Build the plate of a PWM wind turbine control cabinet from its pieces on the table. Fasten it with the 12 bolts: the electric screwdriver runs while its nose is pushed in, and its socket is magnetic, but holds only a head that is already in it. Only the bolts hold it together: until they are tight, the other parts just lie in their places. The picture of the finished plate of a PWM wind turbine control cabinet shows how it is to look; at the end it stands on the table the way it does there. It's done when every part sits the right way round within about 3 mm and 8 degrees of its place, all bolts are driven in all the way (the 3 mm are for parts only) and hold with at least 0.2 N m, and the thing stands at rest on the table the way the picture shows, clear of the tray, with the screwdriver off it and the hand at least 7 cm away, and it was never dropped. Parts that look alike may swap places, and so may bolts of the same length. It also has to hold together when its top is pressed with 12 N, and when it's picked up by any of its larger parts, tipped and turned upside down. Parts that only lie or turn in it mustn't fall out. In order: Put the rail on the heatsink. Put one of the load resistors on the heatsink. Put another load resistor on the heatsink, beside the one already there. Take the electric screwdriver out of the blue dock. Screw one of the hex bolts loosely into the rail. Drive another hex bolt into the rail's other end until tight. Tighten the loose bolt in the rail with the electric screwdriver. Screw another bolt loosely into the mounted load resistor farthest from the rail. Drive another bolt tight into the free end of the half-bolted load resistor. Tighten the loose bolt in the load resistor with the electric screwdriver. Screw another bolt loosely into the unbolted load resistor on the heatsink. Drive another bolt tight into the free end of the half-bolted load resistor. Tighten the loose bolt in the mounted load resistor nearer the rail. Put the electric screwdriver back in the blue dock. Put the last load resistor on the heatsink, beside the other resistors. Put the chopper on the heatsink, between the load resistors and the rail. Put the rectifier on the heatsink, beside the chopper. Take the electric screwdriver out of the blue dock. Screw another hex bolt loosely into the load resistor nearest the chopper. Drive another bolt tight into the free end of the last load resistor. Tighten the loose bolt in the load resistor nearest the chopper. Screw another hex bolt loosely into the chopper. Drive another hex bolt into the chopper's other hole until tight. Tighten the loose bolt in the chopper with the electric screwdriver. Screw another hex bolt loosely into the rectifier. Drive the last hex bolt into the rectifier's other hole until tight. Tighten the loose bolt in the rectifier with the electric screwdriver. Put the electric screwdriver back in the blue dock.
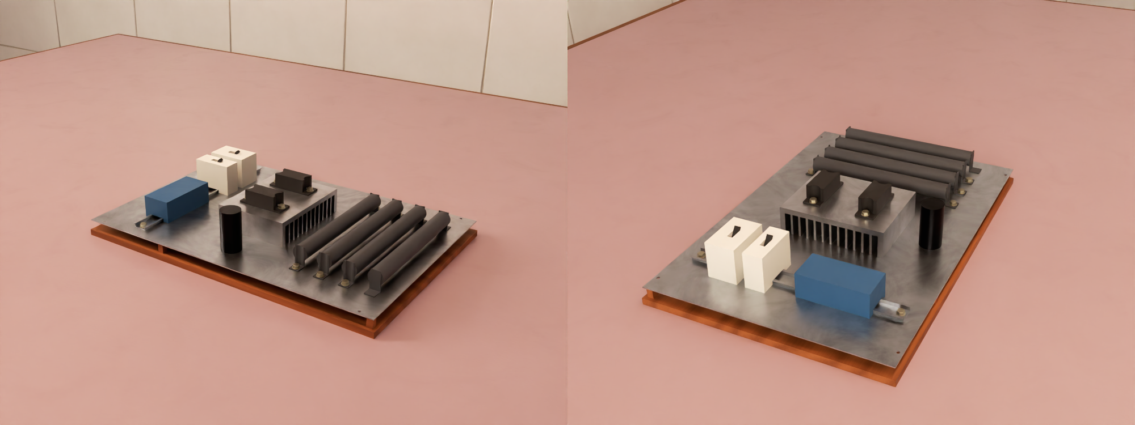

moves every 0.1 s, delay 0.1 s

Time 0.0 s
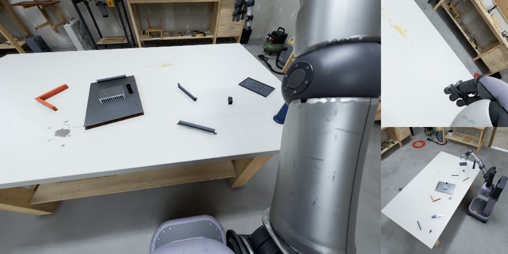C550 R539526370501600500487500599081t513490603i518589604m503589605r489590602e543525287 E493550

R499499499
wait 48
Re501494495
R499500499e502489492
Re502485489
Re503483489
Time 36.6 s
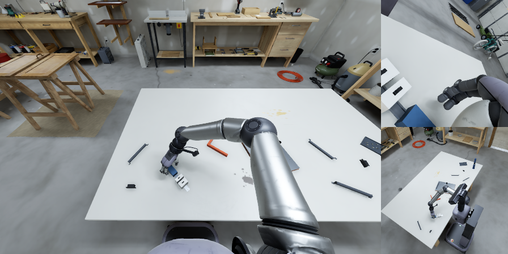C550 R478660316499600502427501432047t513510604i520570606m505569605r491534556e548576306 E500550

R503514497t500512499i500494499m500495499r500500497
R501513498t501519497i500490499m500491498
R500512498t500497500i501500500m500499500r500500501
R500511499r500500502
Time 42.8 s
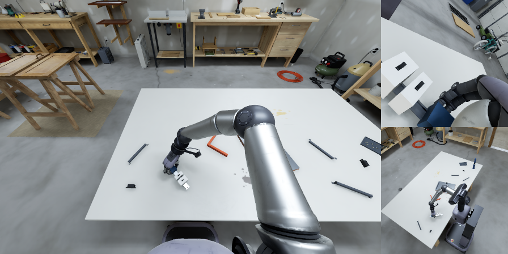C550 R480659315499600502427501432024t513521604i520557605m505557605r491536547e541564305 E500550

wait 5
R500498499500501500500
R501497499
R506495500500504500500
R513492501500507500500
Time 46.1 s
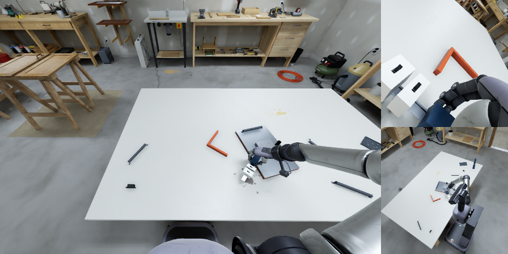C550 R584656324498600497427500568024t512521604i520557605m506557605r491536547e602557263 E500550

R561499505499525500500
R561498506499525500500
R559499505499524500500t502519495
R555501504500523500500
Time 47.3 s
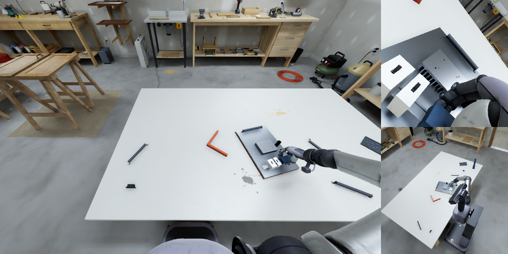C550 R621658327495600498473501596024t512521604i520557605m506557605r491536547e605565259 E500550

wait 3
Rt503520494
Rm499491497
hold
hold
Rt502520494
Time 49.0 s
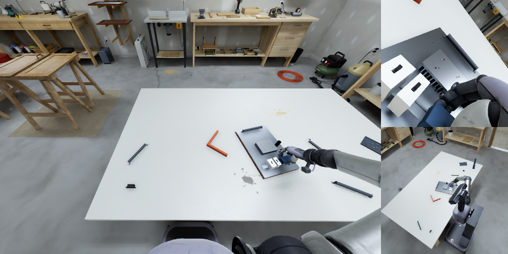C550 R621658327495600498473501596024t512521604i520557605m505557605r491536547e605565259 E500550

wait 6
R499500500500500501500
R499501500500501502500
R500503500500501503500m500491497
R500505500499501504500
R500506500499501504500
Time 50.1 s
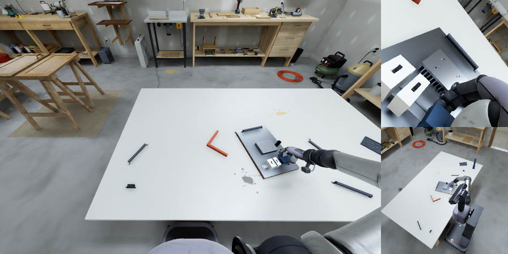C550 R621659327493600498473500596024t512521604i520557605m505557605r491536547e605566259 E500550

R500506501499501504500
R499506502500501504500
R499505502500501504500
R499505501500501504500
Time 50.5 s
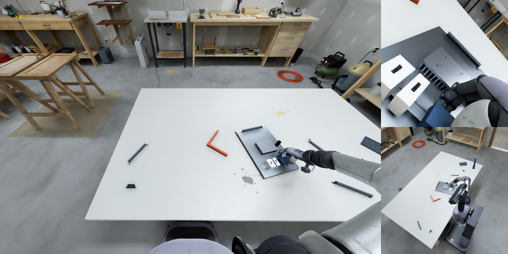C550 R621662327488599497474500597024t512521604i520557605m505557605r491536547e605569260 E500550

R499505501499501503500
R499504500
R499503500
hold
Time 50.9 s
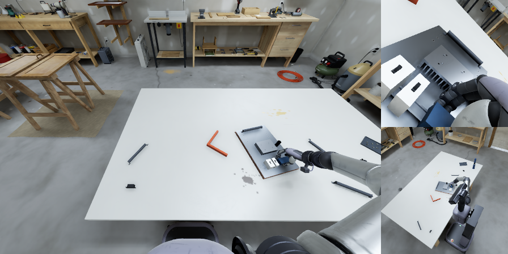C550 R620663327485599496475500597024t512521604i520557605m505557605r491536547e605571262 E500550

Rt502520494
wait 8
R499499500
hold
hold
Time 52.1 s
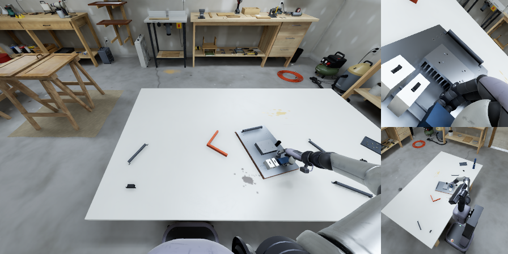C550 R621664327485599496475500597024t512521604i520557605m505557605r491536547e605572262 E500550

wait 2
R499499500499499501500
hold
R499500501
R499500500499500500500
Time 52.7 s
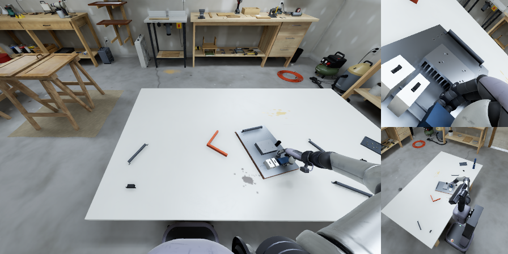C550 R621664328484599495475501597024t512521604i520557605m505557605r491536547e605572263 E500550

R499500500
R499500500
hold
hold
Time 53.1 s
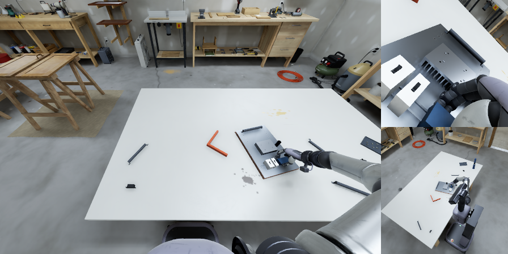C550 R621665328484599494475501597024t512521604i520557605m505557605r491536547e605573264 E500550

R499500499t501511497i499495499m500495499
Rt500501500i500499500m500499500
Rt500499500i500501500m500501500
Rt500498500i500503500m500503500
R499500499t500497500i500504500m500504500
Rt500493500i500507500m500507500r500499502
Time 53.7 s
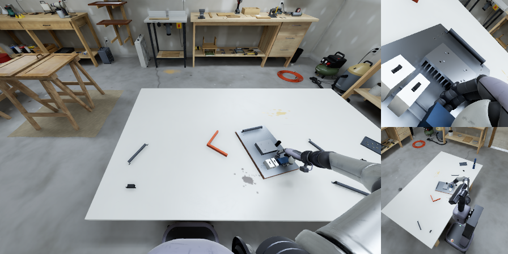C550 R621665328484599494475502597028t512518605i520559605m505559605r491536547e605573264 E500550

Rt500494500r500499504
Rt500496500r500498505
Rt500499500r500498505
Rr500499505
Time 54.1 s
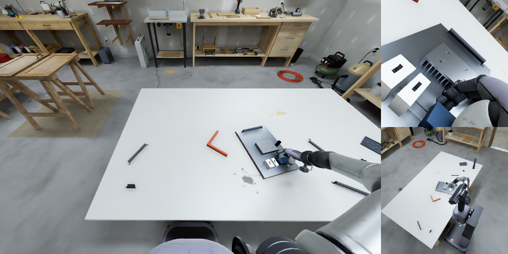C550 R621665328484599494475502597040t512513605i520565605m505565605r491534551e605573264 E500550

hold
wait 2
R499498500
R499497500
R498495500
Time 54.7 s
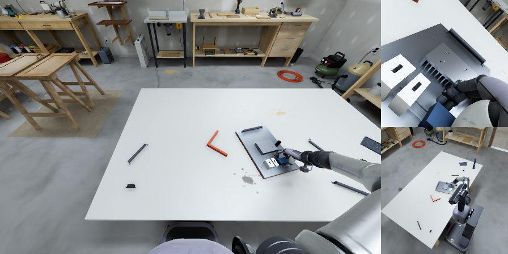C550 R621665328484599494475502597040t512512605i520566605m506565605r491534555e605573264 E500550

R498493499
R499490499
R500486499
R501480500
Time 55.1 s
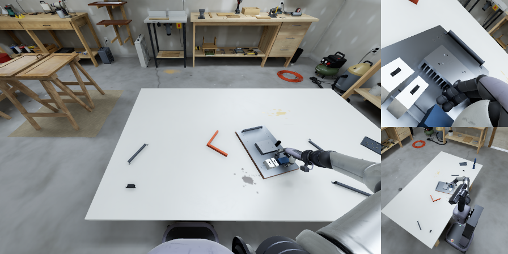C550 R620663328484599494475502597040t512512605i520566605m505565605r491534555e605571263 E500550

R504475501
R508471502e497484501
R510473503
R508479502
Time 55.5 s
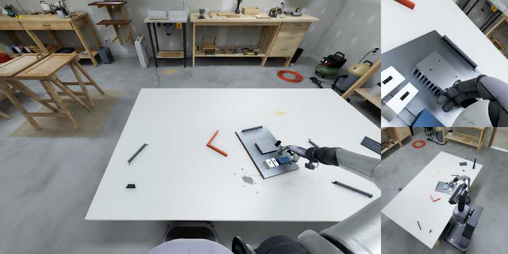C550 R622656328484599494475501597040t512512605i520566605m505565605r491534555e605567262 E500550

R505486502
hold
R500496500
hold
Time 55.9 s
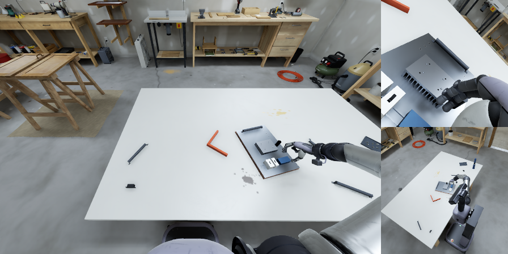C550 R624651329484599494475501597040t512512605i520566605m505565605r491534555e604564263 E500550

hold
hold
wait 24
B500498500
B500490500
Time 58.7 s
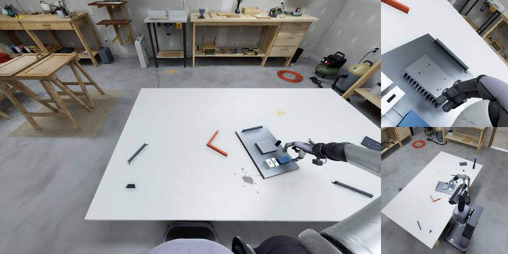C550 R624651329484599494475502597040t512512605i520566605m505565605r491534555e604564262 E500550

B500480500
B500469500
B500460500
B500451500
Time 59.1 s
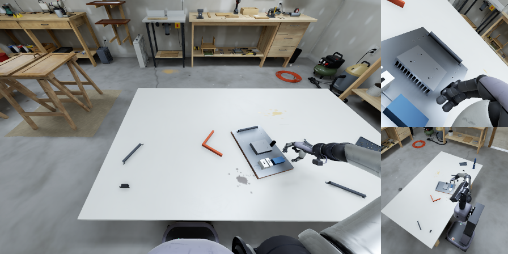C550 R625651329484599494475502597040t512512605i520566605m505565605r491534555e602564262 E500550

B501444500
B501439500
B500436500
B500434500
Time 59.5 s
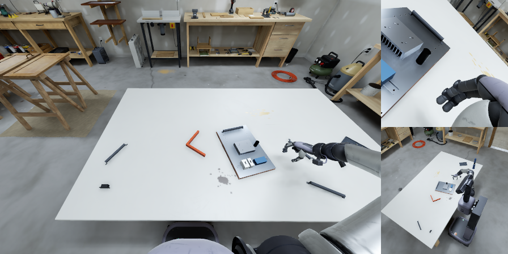C550 R625651329484599494475502597040t512512605i520566605m505565605r491534555e600564262 E500550

B500433500
B500434499
B500437499
B500442500
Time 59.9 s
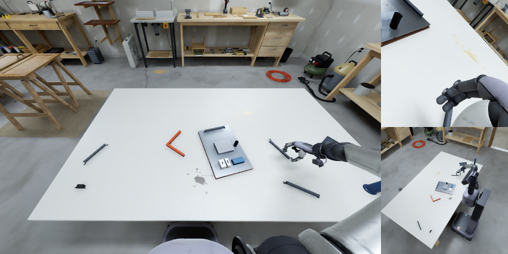C550 R624651329484599494475501597040t512512605i520566605m505565605r491534555e600564263 E500550

B500449500
B500457500
B500466500
B500475500
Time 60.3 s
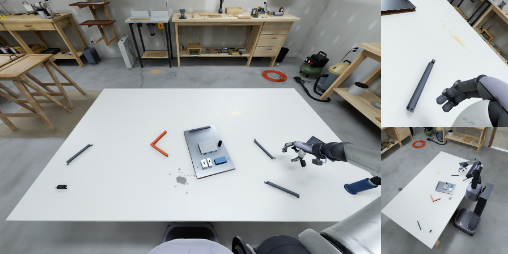C550 R624651329484599494475501597040t512512605i520566605m505565605r491534555e601564262 E500550

B501486500
hold
hold
hold
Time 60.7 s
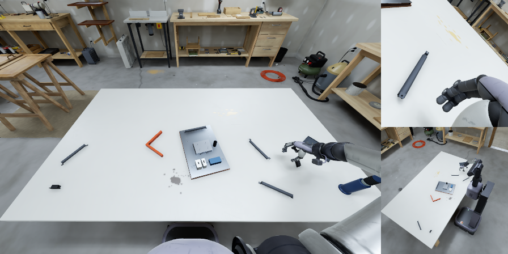C550 R624651329484599494475502597040t512512605i520566605m505565605r491534555e603564262 E500550

hold
hold
hold
hold
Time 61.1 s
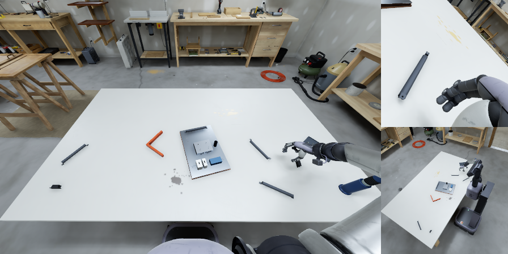C550 R624651329484599494475502597040t512512605i520566605m505565605r491534555e604564262 E500550

hold
hold
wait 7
R498499500500499500500
R496500501499496499500
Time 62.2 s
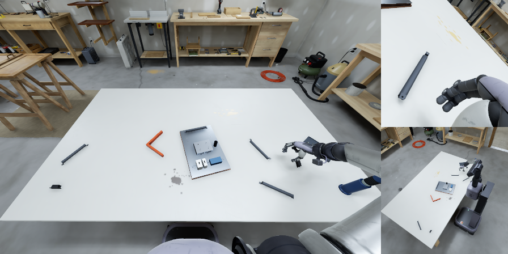C550 R624651329484599494475502597040t512512605i520566605m505565605r491534555e604564262 E500550

R494500502499492498500
R491500504498487496500
R489501505497482495500
R487501506497479494500
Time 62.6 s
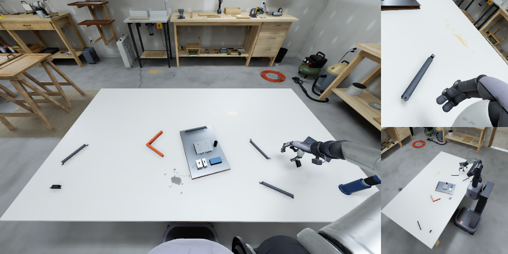C550 R623651329487599491466504594040t512512605i520566605m505565605r491534555e603564264 E500550

R485502506497477494500
R485502507497476494500
R486502507496476494500
R486502507496476494500
